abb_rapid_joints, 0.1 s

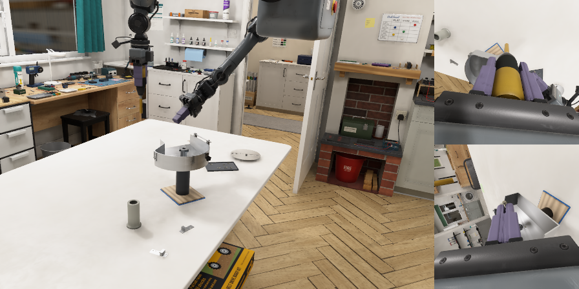R joints 60 44 -117 83 6 22 -40, 471 -108 252, 21 83 -52, -5 -52 -85, 2. L joints 94 7 -110 71 -72 11 -10, 547 36 417, 0 -1 -100, 27 -96 0, 36. Torso joints 689. Base. Camera -260 1127 652, 38 -86 -33, -91 -42 6
T_ROB_R: MoveAbsJ [60.3,43.6,-116.5,82.8,6.0,22.0,-40.4], vmax, fine, tool0;
T_ROB_R: g_MoveTo 1.6;
T_ROB_L: MoveAbsJ [93.9,6.8,-110.5,70.7,-72.1,10.7,-9.6], vmax, fine, tool0;
T_ROB_L: g_MoveTo 36.2;
Set_torso [688.7];
Set_base [0.0,0.0,0.0];

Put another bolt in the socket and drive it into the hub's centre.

T_ROB_R: MoveAbsJ [59.6,39.4,-118.4,77.6,13.2,25.6,-53.8], vmax, fine, tool0;
T_ROB_R: g_MoveTo 0.0;
T_ROB_L: MoveAbsJ [93.9,6.9,-110.4,70.9,-72.1,10.8,-9.6], vmax, fine, tool0;
T_ROB_L: g_MoveTo 27.4;
Set_base [-0.1,0.0,0.0];
